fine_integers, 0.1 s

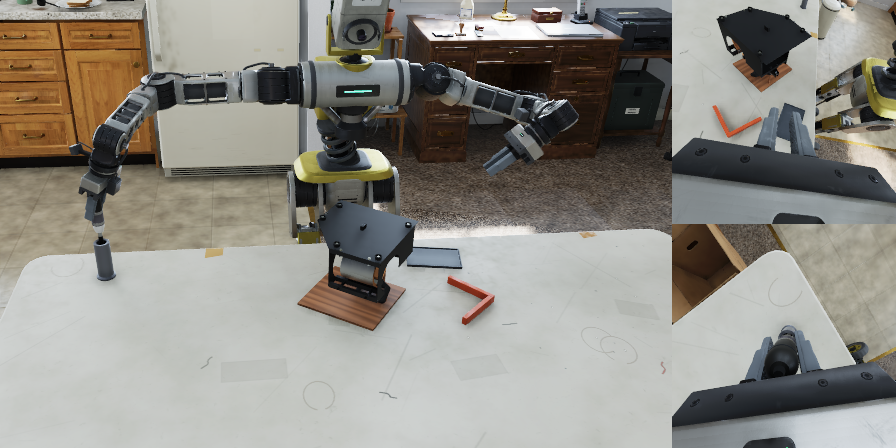R 288 -683 188, -12 -31 -94, -93 38 0, 30. L 380 287 299, -3 -76 -65, -100 4 0, 17. Base. Camera 1886 -377 1037, -85 16 -49, 17 99 3
28840,-68310,18772,15896,-23655,2702,3013,37986,28651,29864,16652,-17348,7730,1723,0,0,0

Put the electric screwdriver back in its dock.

28922,-68260,17272,15908,-23676,2721,0,37982,28663,29818,16647,-17349,7738,1723,1,1,0
